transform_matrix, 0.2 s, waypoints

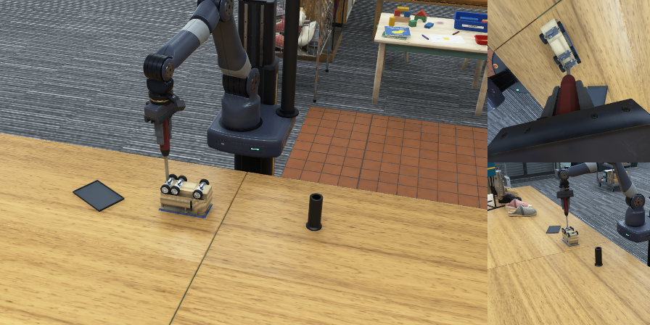R 554 -95 235, 0 0 -100, 98 -22 -1, 29. Base. Camera 2003 548 1120, -82 -23 -53, -27 96 1
matrix: 0.218 0.976 -0.005 0.554 0.976 -0.218 0.003 -0.095 0.002 -0.005 -1.000 0.235; gripper: 0.029
base: 0.000 0.000 0.000

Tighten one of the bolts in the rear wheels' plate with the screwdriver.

matrix: 0.219 0.976 -0.009 0.553 0.976 -0.219 -0.006 -0.096 -0.008 -0.007 -1.000 0.231; gripper: 0.000
